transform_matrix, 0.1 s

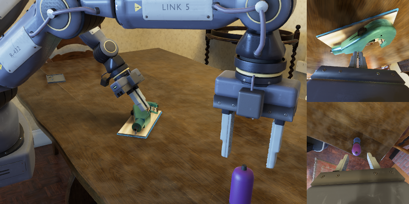R 362 -707 239, 0 0 -100, 50 -86 0, 58. L 540 -99 63, 36 -51 -79, 91 39 16, 6. Base. Camera -16 -1023 511, 50 78 -37, 84 -54 1
right matrix: 0.864 0.503 -0.004 0.362 0.503 -0.864 -0.005 -0.707 -0.006 0.002 -1.000 0.239; gripper: 0.058
left matrix: -0.223 0.908 0.355 0.540 0.771 0.387 -0.506 -0.099 -0.597 0.161 -0.786 0.063; gripper: 0.006
base: 0.000 0.000 0.000

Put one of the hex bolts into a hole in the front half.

right matrix: 0.864 0.503 -0.004 0.362 0.503 -0.864 -0.005 -0.707 -0.006 0.003 -1.000 0.240
left matrix: -0.277 0.918 0.283 0.542 0.753 0.390 -0.530 -0.097 -0.597 0.067 -0.799 0.062; gripper: 0.000
